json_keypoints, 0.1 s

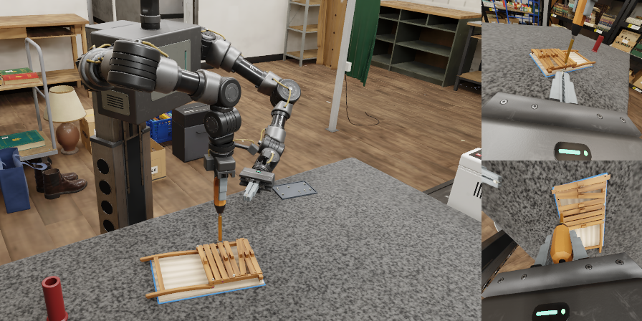R 495 -257 205, 0 0 -100, 74 -68 0, 31. L 489 -77 100, 17 -97 -16, -98 -17 0, 2. Base. Camera 1045 -1163 829, -43 79 -44, 87 50 5
{"right": {"points": [495.0, -256.4, 325.2, 476.5, -239.3, 205.1, 514.1, -274.0, 205.3]}, "left": {"points": [468.4, 39.9, 119.0, 478.2, -78.6, 99.7, 499.8, -74.8, 99.6]}, "base": [0.0, 0.0, 0.000]}

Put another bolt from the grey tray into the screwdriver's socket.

{"right": {"points": [493.2, -257.5, 325.6, 486.3, -250.8, 205.5, 501.0, -264.4, 205.6]}, "left": {"points": [468.2, 39.8, 118.9, 477.4, -78.8, 99.5, 500.2, -74.8, 99.5]}}
